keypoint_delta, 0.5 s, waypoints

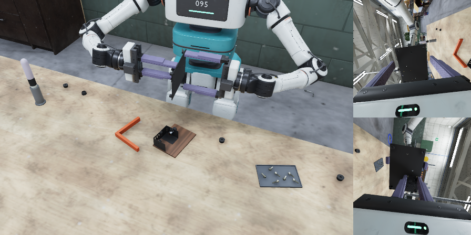R -14 572 831, 96 4 -29, 3 -100 -2, 36. L 35 598 867, -95 -3 30, -3 100 1, 124. Base. Camera 918, 0 68 73, 100 1 0

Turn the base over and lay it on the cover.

R500499500501466500499537501 L482500505500500498500500498 B500500500
